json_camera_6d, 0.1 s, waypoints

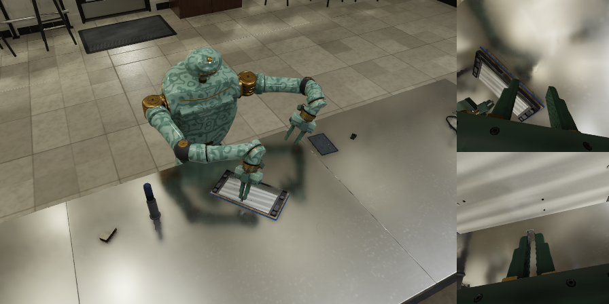R 63 189 1444, -21 94 28, 88 31 -35, 10. L 292 -57 1568, -44 78 45, 90 40 18, 40. Base. Camera 1192, -2 -73 -68
{"right": {"position": [0.063, 0.189, 1.444], "rotation": [0.414, -0.172, 0.894, 0.885, 0.307, -0.350], "gripper": 0.010}, "left": {"position": [0.292, -0.057, 1.568], "rotation": [0.037, -0.482, 0.875, 0.896, 0.403, 0.184], "gripper": 0.040}, "base": [0.000, 0.000, 0.000]}

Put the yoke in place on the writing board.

{"right": {"position": [0.063, 0.189, 1.444], "rotation": [0.414, -0.172, 0.894, 0.885, 0.308, -0.351], "gripper": 0.009}, "left": {"position": [0.292, -0.057, 1.569], "rotation": [0.035, -0.480, 0.877, 0.895, 0.405, 0.185], "gripper": 0.041}, "base": [0.000, 0.000, 0.000]}
